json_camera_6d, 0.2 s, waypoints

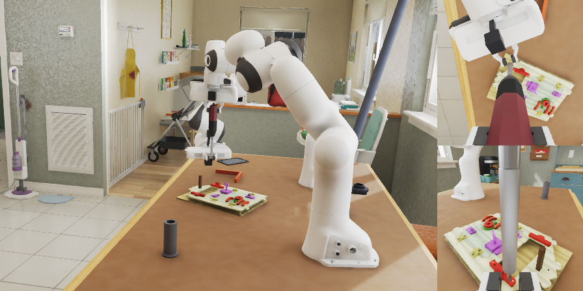R -33 55 1891, 18 31 -93, -98 0 -19, 15. L -22 -152 1833, -4 97 23, 99 8 -15, 34. Camera 590, 4 -98 -22
{"right": {"position": [-0.033, 0.055, 1.891], "rotation": [0.061, -0.952, -0.301, -0.982, -0.002, -0.191], "gripper": 0.015}, "left": {"position": [-0.022, -0.152, 1.833], "rotation": [0.164, -0.223, 0.961, 0.986, 0.077, -0.151], "gripper": 0.034}}

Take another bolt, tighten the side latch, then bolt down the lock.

{"right": {"position": [-0.034, 0.055, 1.891], "rotation": [0.061, -0.952, -0.301, -0.982, -0.003, -0.191], "gripper": 0.017}, "left": {"position": [-0.023, -0.154, 1.832], "rotation": [0.164, -0.223, 0.961, 0.986, 0.077, -0.150], "gripper": 0.000}}
